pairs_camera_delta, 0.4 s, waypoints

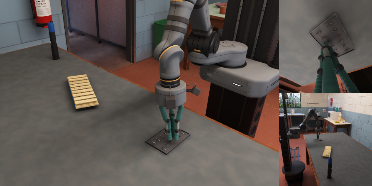R 117 150 912, 10 90 42, -80 -18 57, 10. Base. Camera 612, 1 -87 -49

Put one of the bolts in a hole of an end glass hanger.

position x=+0 y=+16 z=+9 rotation rx=-0.2 ry=-0.3 rz=+0.0
